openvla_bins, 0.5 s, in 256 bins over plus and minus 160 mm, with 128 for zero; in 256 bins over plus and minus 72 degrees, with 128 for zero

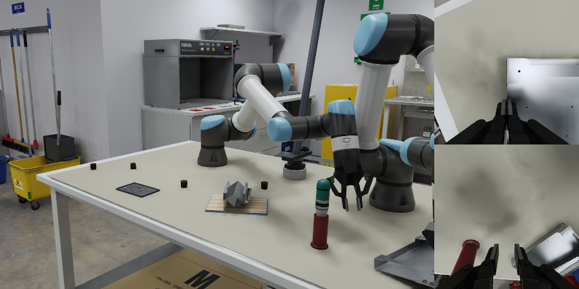R 387 166 1100, 7 99 -14, 98 -10 -20, 27. L 530 270 861, 8 99 9, -57 -3 82, 1. Camera 503, 0 -98 -22

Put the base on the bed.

128 128 128 128 128 128 79 128 117 168 128 94 120 0
